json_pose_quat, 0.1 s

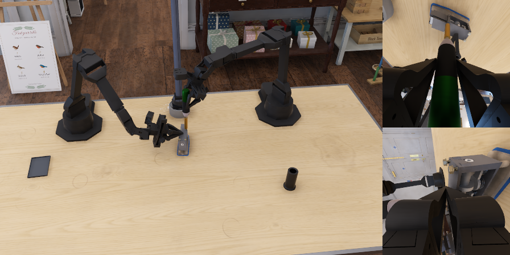R 253 -15 89, -13 96 -26, 2 -26 -97, 0. L 226 13 215, 7 -46 -88, 99 15 0, 31. Camera 1480 -94 1152, -76 8 -64, 10 99 0
{"right": {"position": [0.253, -0.015, 0.089], "rotation": [0.607, -0.792, -0.048, 0.047], "gripper": 0.000}, "left": {"position": [0.226, 0.013, 0.215], "rotation": [0.183, 0.632, 0.736, -0.159], "gripper": 0.031}}

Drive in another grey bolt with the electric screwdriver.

{"right": {"rotation": [0.607, -0.792, -0.047, 0.046]}, "left": {"position": [0.226, 0.013, 0.213], "gripper": 0.026}}
